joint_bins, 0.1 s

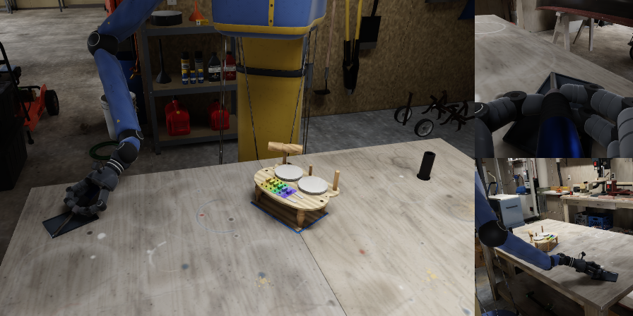R joints 29 45 -81 81 44 -38 154, 841 -423 33, 90 -23 -37, -24 -97 2, 10, tips 0 -18 157, 15 15 158, -15 13 159. Torso joints 944. Base. Camera 1640 344 793, -83 -24 -50, -28 96 0

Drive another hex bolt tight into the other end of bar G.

128 128 128 128 128 128 128 1 128 128 128 128 128 128 128 128 128 128 128 128 128
